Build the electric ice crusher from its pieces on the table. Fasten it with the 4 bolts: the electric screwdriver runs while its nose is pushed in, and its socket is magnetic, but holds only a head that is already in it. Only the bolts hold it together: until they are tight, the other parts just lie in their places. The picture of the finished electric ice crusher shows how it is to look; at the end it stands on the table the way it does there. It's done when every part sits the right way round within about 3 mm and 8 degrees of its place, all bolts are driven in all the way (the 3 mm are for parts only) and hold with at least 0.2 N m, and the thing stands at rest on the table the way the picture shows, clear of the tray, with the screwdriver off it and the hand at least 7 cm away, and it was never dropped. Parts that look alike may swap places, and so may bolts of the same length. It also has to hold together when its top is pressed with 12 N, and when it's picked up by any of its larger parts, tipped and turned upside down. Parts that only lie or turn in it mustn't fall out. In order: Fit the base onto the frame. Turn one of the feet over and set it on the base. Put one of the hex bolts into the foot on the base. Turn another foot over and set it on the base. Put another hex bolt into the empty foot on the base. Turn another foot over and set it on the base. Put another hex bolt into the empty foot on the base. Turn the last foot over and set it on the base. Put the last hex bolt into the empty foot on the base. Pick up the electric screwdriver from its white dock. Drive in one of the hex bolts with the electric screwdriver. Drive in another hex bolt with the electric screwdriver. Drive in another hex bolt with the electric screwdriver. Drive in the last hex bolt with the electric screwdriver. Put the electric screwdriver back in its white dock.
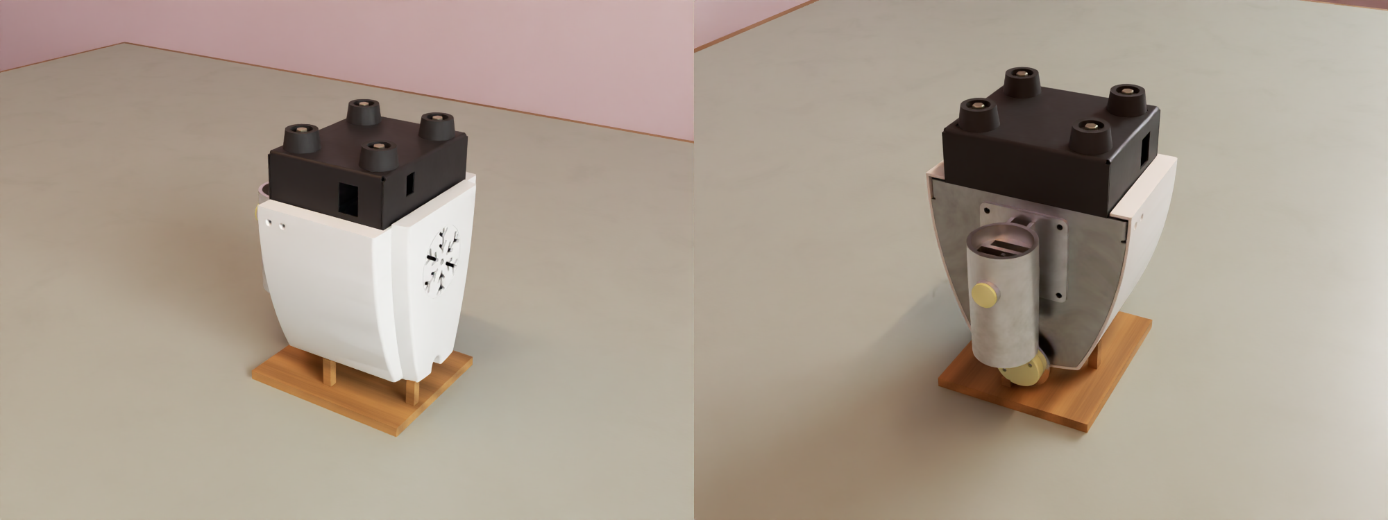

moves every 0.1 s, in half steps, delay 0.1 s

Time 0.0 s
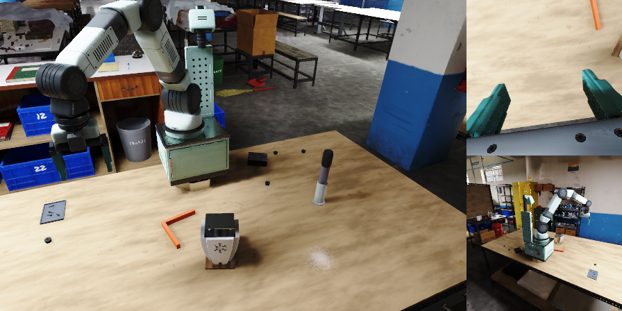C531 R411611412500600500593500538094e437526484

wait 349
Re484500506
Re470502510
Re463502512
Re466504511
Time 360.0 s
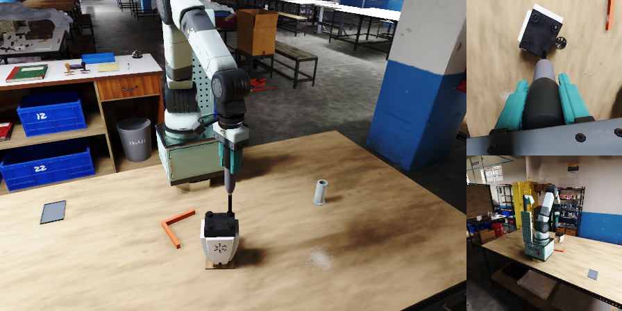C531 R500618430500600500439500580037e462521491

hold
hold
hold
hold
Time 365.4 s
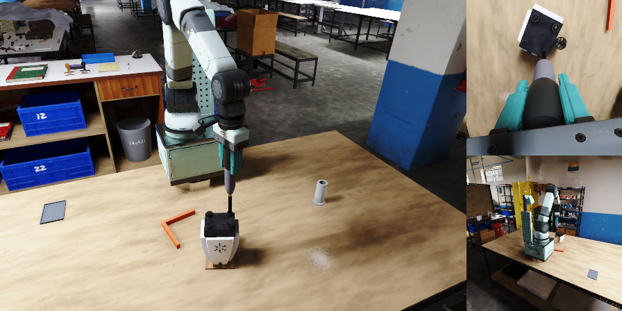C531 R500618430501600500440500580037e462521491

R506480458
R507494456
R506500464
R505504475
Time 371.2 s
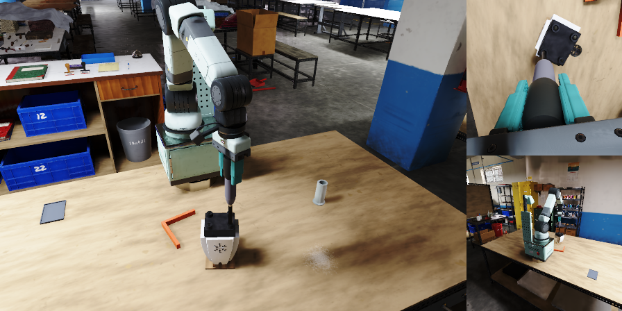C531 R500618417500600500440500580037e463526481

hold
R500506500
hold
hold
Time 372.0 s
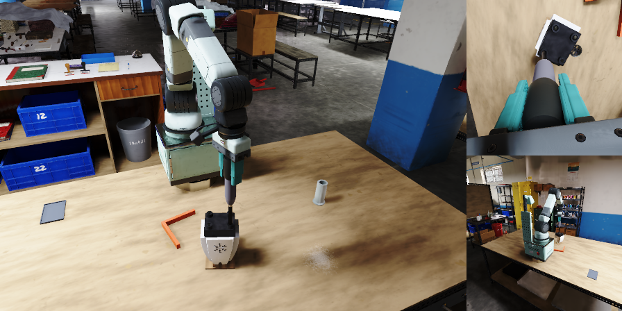C531 R501618417500600500439500580037e463526481

hold
R500506500
hold
hold
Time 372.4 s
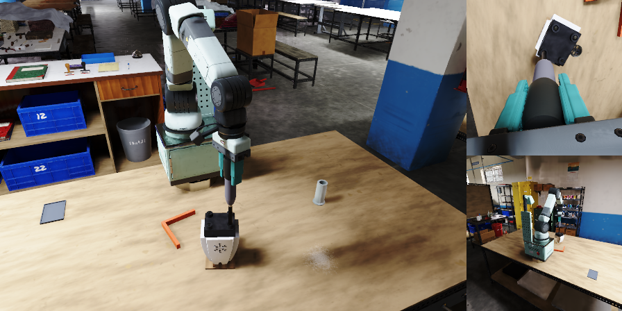C531 R500618417500600500440500580037e463526481

R500506500
hold
hold
R500506500
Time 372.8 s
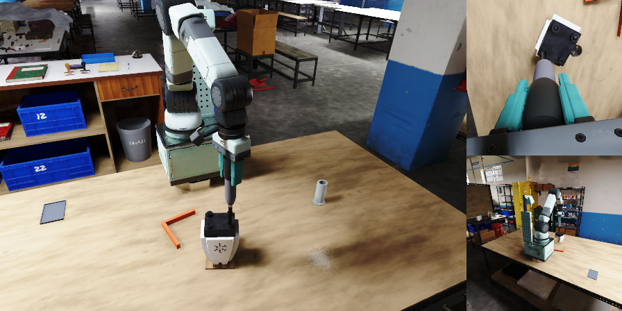C531 R501618417500600500439500580037e463526481

hold
hold
R499506502
hold
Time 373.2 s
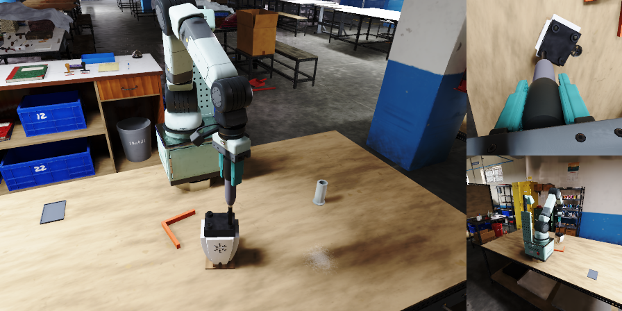C531 R501618417500600501440500580037e463526481

R500506500
hold
hold
hold
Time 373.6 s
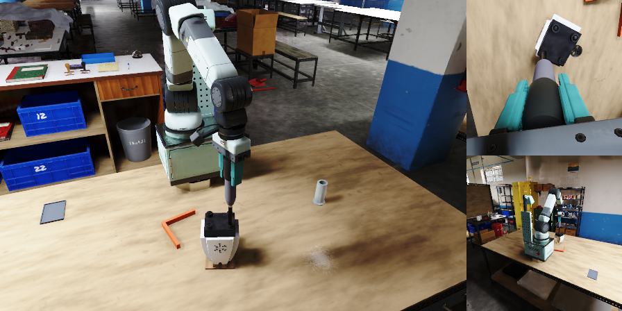C531 R501619417500600500440500580037e463526481

R500508500
hold
R500506500
hold
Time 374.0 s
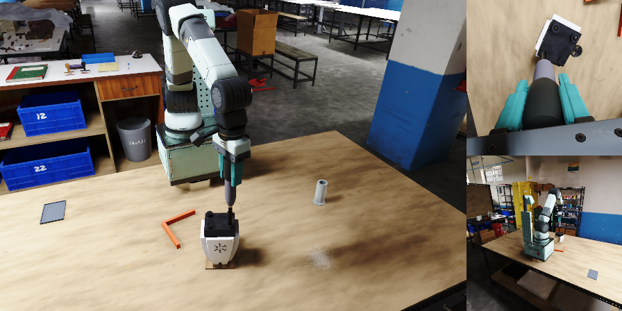C531 R501619417500600501440500580037e463526481

hold
hold
hold
R499506502
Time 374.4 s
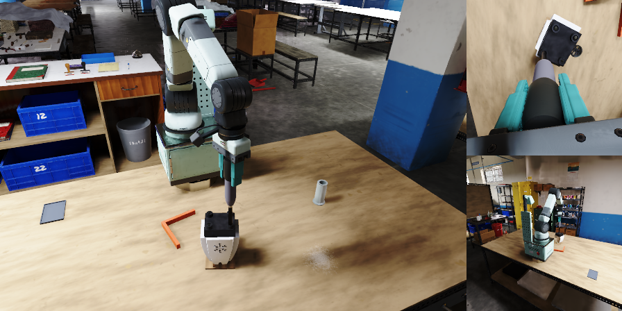C531 R501619417500600501440500580037e463526481

hold
R500506500
hold
hold
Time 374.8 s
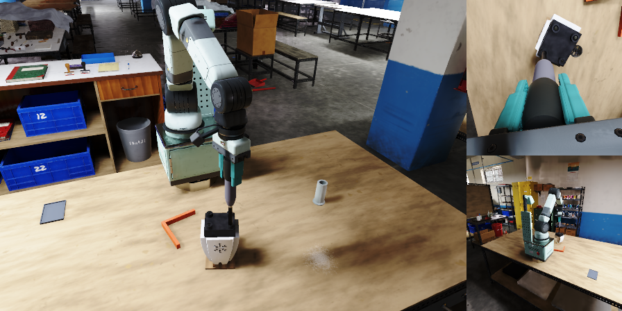C531 R500619417500600500440500580037e463526481

hold
R500506500
hold
hold
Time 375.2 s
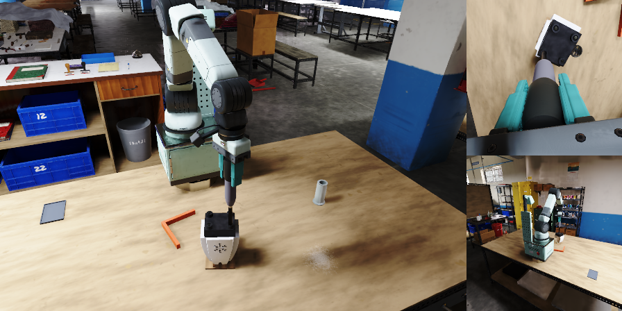C531 R501619417500600500440500580037e463526481

R499506502
hold
R500506500
hold
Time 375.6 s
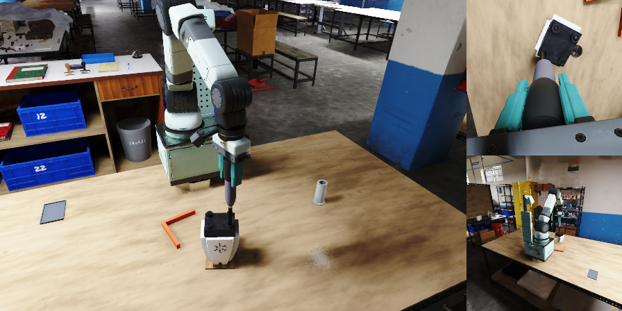C531 R500619417500600500439500580037e463526481

R498506499
hold
hold
R500506500
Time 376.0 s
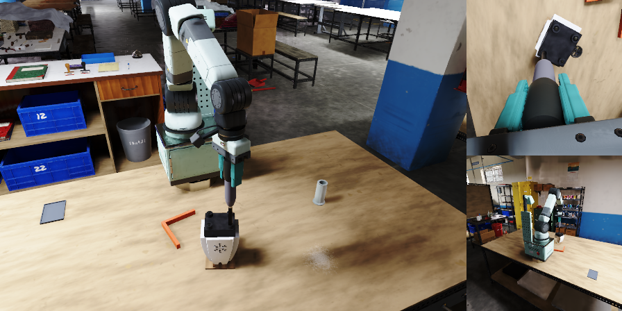C531 R500619417501600500438500579037e463526481

hold
hold
hold
hold
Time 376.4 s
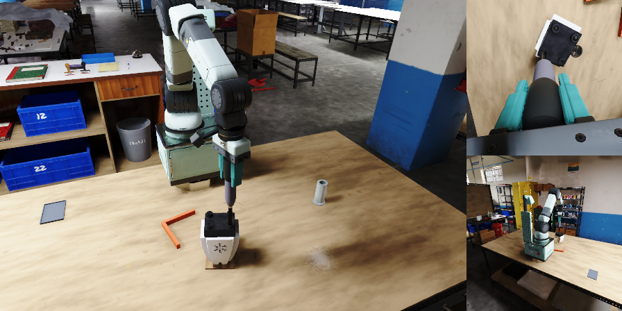C531 R500619417500600500439500580037e463526481

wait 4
R500502500
R498496499
R495484503
R491470508
R479466521
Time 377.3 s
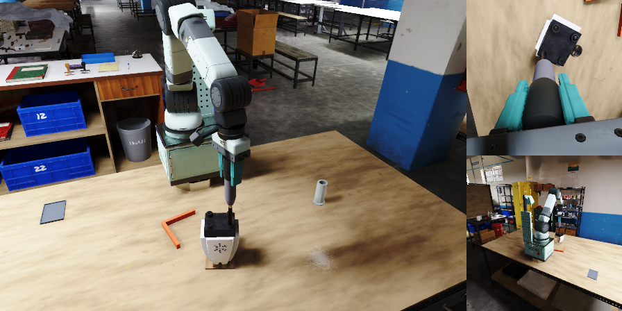C531 R500618417501600500439501580037e462526482

R468476530
R458490537
R457496539
R462500537
